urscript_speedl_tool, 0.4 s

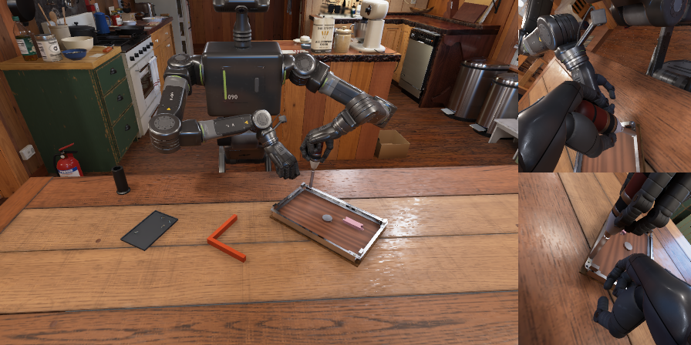R 98 598 895, 6 100 6, 72 0 -69, 4, tips 18 33 106, 18 61 107, 7 43 74, -10 40 66, -21 39 60. L 190 504 873, -6 100 1, 95 6 -32, 28, tips 13 -25 124, 24 -67 125, 7 -68 125, -10 -43 56, -22 -42 51. Base. Camera 658, 0 54 84, 100 0 0

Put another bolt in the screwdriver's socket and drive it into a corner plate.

speedl(in_tool([0.000, 0.000, 0.000, 0.00, 0.00, 0.00]), a=5) # right
rq_move(244) # right
set_thumb([0.000, 0.000, 0.000]) # right
set_index([0.000, 0.000, 0.000]) # right
set_middle([0.000, 0.000, 0.000]) # right
set_ring([0.000, 0.000, 0.000]) # right
set_little([0.000, 0.000, 0.000]) # right
speedl(in_tool([0.012, 0.041, -0.001, 0.33, -0.11, 0.00]), a=5) # left
rq_move(222) # left
set_thumb([0.003, 0.000, -0.002]) # left
set_index([0.000, 0.000, 0.000]) # left
set_middle([0.000, 0.000, 0.000]) # left
set_ring([0.000, 0.000, 0.000]) # left
set_little([0.000, 0.000, 0.000]) # left
set_base([0.000, 0.000, 0.000])
